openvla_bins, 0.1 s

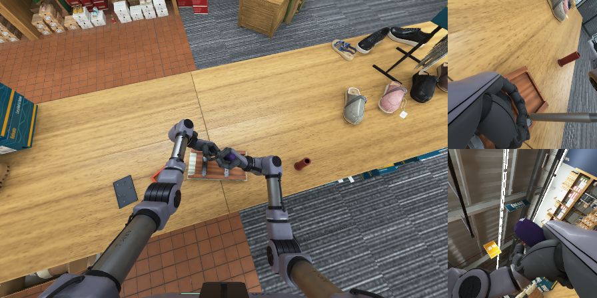R -35 63 598, -82 42 -38, -39 -91 -17, 0, tips 35 64 103, 21 39 66, 5 38 66, -11 34 62, -26 31 59. L -38 55 809, 51 86 1, -57 35 -75, 0, tips 15 -40 108, 21 -51 109, 5 -43 67, -12 -41 60, -27 -39 54. Base. Head 0 69. Camera 1645, 0 -36 -93

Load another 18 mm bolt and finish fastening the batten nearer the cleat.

128 128 128 128 128 128 0 128 128 128 128 128 128 128 128 128 128 128 128 128 128 128 128 128 128 129 128 125 0 128 128 128 128 128 128 128 128 128 128 128 128 128 128 128 128 128 128 128 128
